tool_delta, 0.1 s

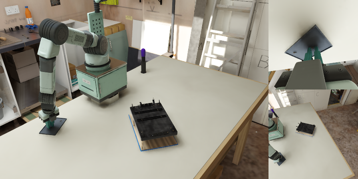R -500 816 1049, -21 96 20, -67 1 -74, 12. Camera 838, -2 50 87, 100 3 0

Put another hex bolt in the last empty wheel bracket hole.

R501499494501479500500
